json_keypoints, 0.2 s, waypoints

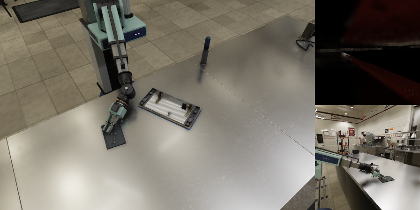R 703 -356 781, 45 -81 -37, 87 49 0, 10. Base. Camera 1359 -471 1647, -56 36 -74, 55 84 -1
{"arm": {"points": [649.1, -258.9, 825.3, 690.0, -363.8, 781.3, 716.7, -349.0, 781.4]}, "base": [0.0, 0.0, 0.000]}

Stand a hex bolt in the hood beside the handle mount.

{"arm": {"points": [649.9, -260.2, 823.1, 690.8, -365.1, 779.0, 717.4, -350.3, 779.1]}}
